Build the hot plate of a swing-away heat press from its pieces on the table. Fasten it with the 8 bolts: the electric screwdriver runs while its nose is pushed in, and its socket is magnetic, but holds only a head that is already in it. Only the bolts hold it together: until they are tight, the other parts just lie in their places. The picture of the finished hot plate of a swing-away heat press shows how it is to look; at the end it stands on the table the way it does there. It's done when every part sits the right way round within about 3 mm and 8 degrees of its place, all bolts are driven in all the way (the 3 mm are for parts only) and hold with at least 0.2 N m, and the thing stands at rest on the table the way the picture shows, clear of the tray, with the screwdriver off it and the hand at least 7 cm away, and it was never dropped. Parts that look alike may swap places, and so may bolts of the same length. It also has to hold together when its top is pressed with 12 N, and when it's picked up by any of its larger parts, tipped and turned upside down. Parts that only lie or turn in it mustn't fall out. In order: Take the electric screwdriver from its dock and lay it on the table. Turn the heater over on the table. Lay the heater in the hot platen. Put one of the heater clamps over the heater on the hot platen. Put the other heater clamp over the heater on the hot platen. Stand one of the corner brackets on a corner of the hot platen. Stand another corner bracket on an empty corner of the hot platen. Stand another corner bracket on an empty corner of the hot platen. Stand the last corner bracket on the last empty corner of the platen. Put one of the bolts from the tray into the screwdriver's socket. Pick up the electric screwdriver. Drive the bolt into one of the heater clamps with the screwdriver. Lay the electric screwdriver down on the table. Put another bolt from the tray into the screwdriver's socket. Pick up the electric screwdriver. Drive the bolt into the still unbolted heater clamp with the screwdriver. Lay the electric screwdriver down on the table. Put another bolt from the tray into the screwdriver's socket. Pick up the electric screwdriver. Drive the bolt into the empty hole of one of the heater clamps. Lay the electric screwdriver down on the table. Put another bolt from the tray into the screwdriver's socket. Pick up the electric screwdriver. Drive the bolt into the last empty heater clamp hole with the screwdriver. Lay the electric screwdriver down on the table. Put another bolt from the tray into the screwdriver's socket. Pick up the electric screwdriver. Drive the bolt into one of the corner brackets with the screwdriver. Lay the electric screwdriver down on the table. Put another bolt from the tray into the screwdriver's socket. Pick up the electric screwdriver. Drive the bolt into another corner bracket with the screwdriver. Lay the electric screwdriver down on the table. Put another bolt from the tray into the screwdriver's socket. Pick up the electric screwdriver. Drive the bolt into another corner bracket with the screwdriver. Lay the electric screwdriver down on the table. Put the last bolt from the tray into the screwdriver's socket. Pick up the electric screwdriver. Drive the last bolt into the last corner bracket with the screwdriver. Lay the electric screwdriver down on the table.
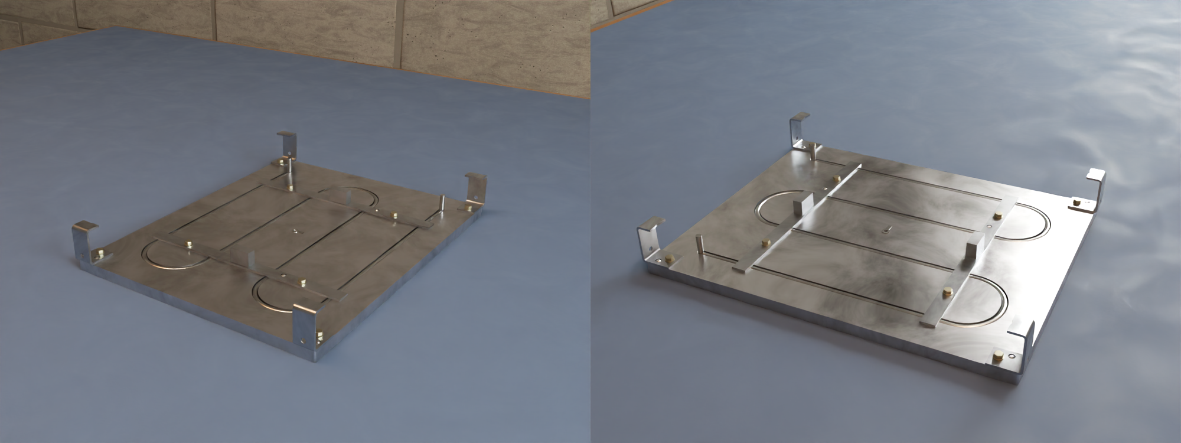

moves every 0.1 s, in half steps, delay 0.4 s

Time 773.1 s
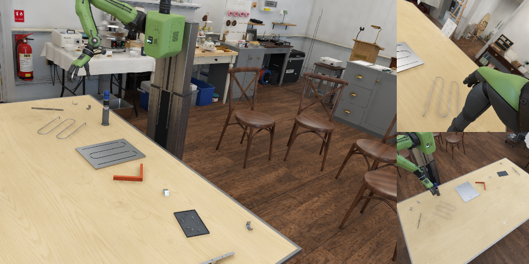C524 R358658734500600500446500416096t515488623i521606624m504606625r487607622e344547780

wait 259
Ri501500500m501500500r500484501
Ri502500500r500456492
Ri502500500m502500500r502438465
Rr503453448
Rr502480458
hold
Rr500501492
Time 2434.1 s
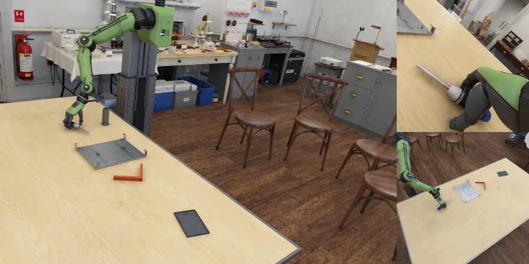C524 R355722715495600500447498415063t515502624i524580626m506579625r490540565e353617778

Rt499477501i501513501m500512502
Rt499479500i500503500m500503500
Rt500482500
hold
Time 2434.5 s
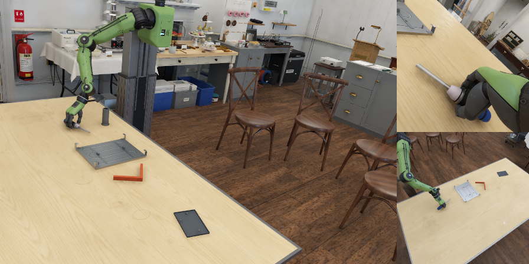C524 R355722715495600500447498415038t516525623i523577625m506577625r490540564e352617778

hold
R500498498t500494500
R498488498t500495500
R496472497498500502500t500499500
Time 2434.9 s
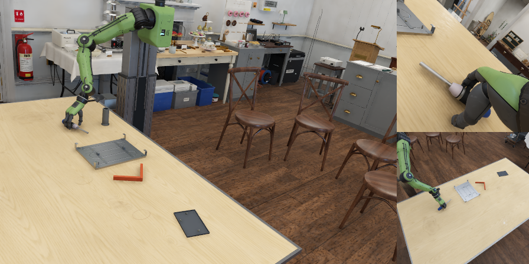C524 R355722715495600500447498415063t515506624i524584626m506584625r490540566e352617778

R500456498t500507500
R504448501498498500500t500509500
R504454501
R502466500t500504500
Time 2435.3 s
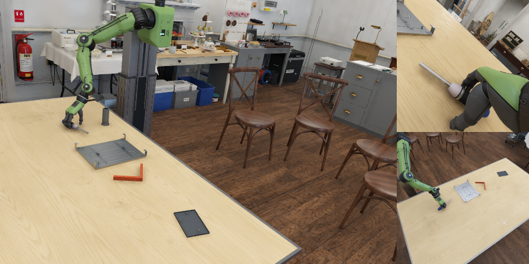C524 R355720715495600500447498415068t515500624i524584626m506584625r490540566e352615778

R500482500
R500494502
hold
hold
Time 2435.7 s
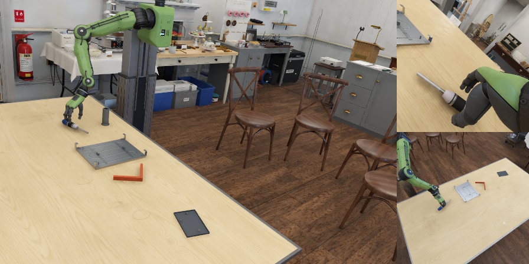C524 R355711715495600499448497415060t515509624i524584626m506584625r490540566e348603771

hold
hold
hold
hold
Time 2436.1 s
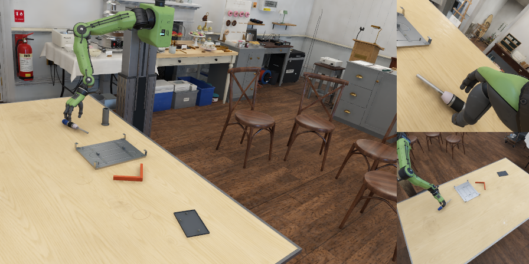C524 R355709715495600499448497415059t515510624i524584626m506584625r490540566e348600769

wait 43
Rt500496501i499505501m499491498
Rt500489501i496513501m498474485
Rt500482500i494518499m499466467
Rt500483498i494514498m501472455
Rt500489498i495508497m501486470
hold
Rm500499494
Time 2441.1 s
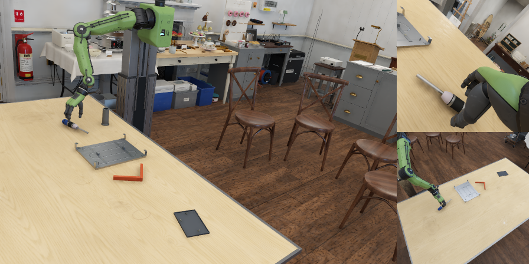C524 R355709715495600499448497415062t515502625i521594627m505564616r490540566e348600769

hold
hold
hold
hold
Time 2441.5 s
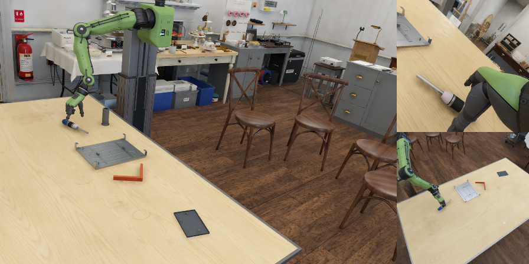C524 R355709715495600499448497415070t515488623i515601625m506543578r490540566e348600769

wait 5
R500498500
R500488500e500486498
R500472500e500472498
R500458500500500500500e500460500
R502458500e500460502
R502468500e500470502
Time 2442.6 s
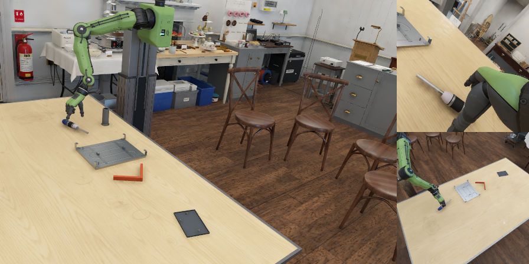C524 R355709715495600499448497415070t515488623i515601625m506543574r490540566e348600769

hold
hold
hold
hold
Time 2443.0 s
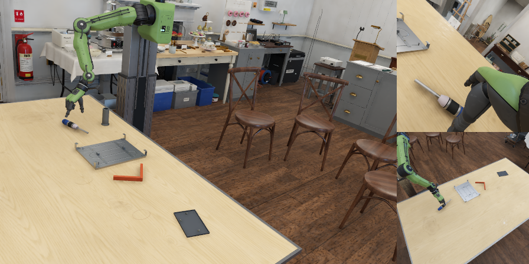C524 R355702715495600499448497415070t515488623i515601625m506543574r490540566e348592768

hold
hold
hold
hold
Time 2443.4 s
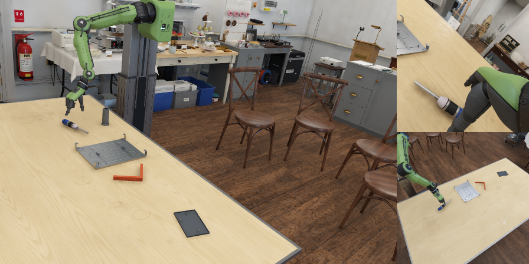C524 R355700715496600499448497415070t515488623i515601625m506543574r490540566e348591768

Rt500508501i500498500
Rt500515501i500489500
Rt500515499
Rt500512493i500494498
Rt501512487i500492488
Rt501511485i501489482
Rt501512489i501490485
